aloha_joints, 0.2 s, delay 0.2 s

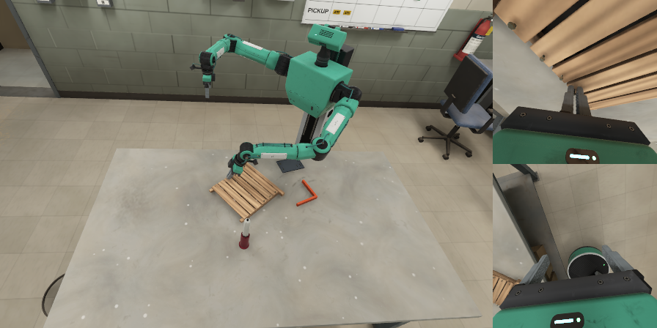R joints 110 68 -100 99 -81 97 -106, 558 -442 252, -1 0 -100, -69 -73 0, 106. L joints 74 15 -78 59 71 -65 3, 800 43 45, 31 -24 -92, 65 76 2, 6. Torso joints 563. Base. Camera 1427 716 1127, -51 -46 -73, -72 69 8
[1.288, 0.259, -1.368, 1.029, 1.234, -1.128, 0.054, 0.06, 1.914, 1.182, -1.747, 1.728, -1.421, 1.689, -1.842, 0.96, 0.563, 0.000, 0.000, 0.000]

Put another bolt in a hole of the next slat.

[1.288, 0.260, -1.368, 1.033, 1.233, -1.129, 0.057, 0.17, 1.914, 1.182, -1.747, 1.728, -1.421, 1.689, -1.842, 0.96, 0.563, 0.000, 0.000, 0.000]
